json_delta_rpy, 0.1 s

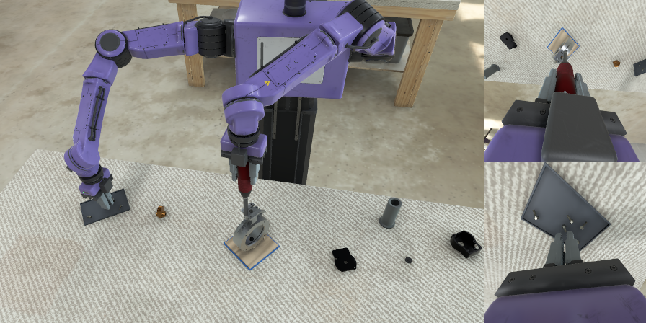R 430 -556 40, 1 6 -100, -98 19 0, 9. L 523 -92 324, 1 0 -100, -17 -98 0, 35. Camera 1136 -6 1008, -69 -10 -72, -12 99 -3

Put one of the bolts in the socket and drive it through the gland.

{"right": {"position": {"x": 0.1, "y": 0.1, "z": 0.0}}, "left": {"position": {"x": 0.2, "y": 0.1, "z": -0.4}, "grip": 0.27}}
